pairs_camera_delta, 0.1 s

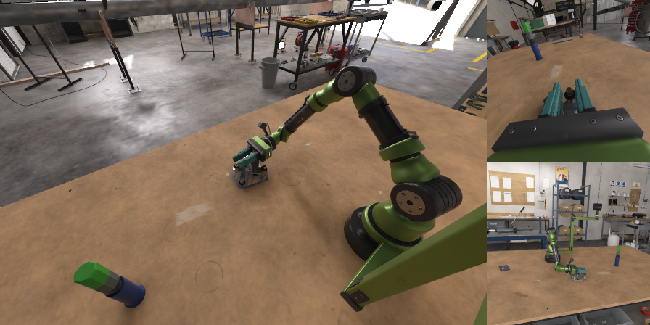R -19 -5 686, -82 50 -27, -55 -59 59, 27. Camera 550, 0 -71 -70

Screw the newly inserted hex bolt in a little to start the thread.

position x=-1 y=-1 z=-3 rotation rx=+6.5 ry=+7.0 rz=-7.1
